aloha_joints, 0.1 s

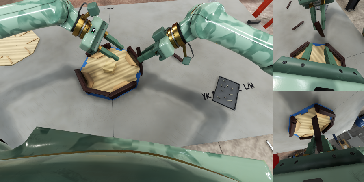R joints 82 32 -75 105 115 -64 4, 473 29 156, -7 74 -67, -97 12 23, 20. L joints 89 58 -84 111 133 -61 132, 479 122 159, 0 -74 -67, -97 18 -19, 40. Torso joints 236. Base. Camera 172 8 487, 43 6 -90, 14 -99 0
[1.558, 1.009, -1.460, 1.945, 2.313, -1.056, 2.297, 0.36, 1.438, 0.564, -1.314, 1.839, 2.004, -1.124, 0.076, 0.19, 0.236, 0.000, 0.000, 0.000]

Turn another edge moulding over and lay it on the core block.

[1.565, 0.990, -1.490, 1.896, 2.394, -1.004, 2.403, 0.36, 1.391, 0.507, -1.262, 1.806, 1.912, -1.072, -0.122, 0.16, 0.238, 0.000, 0.000, -0.001]
